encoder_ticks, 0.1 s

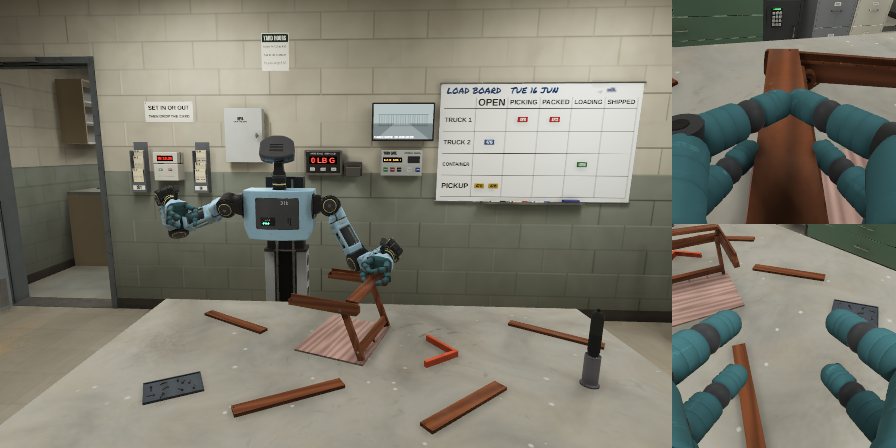R joints -19 62 47 131 108 -60 70, 441 -271 374, 67 66 -34, 70 -71 0, 46, tips 19 -31 131, 19 31 131, -19 31 131, -19 -31 131. L joints 10 26 27 97 75 -58 47, 594 410 221, 91 -36 -20, -35 -93 7, 0, tips 19 9 127, 19 -3 125, -19 -22 131, -19 25 131. Torso joints 655. Base. Camera 1856 367 625, -98 -6 -18, -6 100 0
1832,2756,2586,3536,3278,1371,2843,46,19,-31,131,19,31,131,-19,31,131,-19,-31,131,2158,2349,2354,3153,2903,1389,2579,0,19,9,127,19,-3,125,-19,-22,131,-19,25,131,655,0,0,2048

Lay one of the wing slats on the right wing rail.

1832,2756,2585,3536,3278,1372,2843,46,19,-31,131,19,31,131,-19,31,131,-19,-31,131,2161,2349,2351,3151,2900,1391,2581,0,19,4,125,19,4,121,-19,4,120,-19,-3,120,655,0,0,2048
